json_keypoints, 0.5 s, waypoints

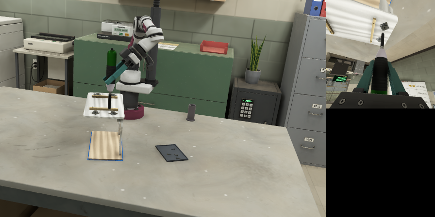R 535 54 325, 36 -62 -70, 87 50 0, 36. Camera 1778 473 669, -94 -15 -32, -19 98 9
{"arm": {"points": [492.1, 128.6, 409.1, 510.6, 40.7, 324.8, 558.9, 68.2, 325.0]}}

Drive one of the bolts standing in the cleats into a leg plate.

{"arm": {"points": [491.8, 128.3, 407.2, 525.8, 49.4, 322.9, 543.6, 59.6, 323.0]}}
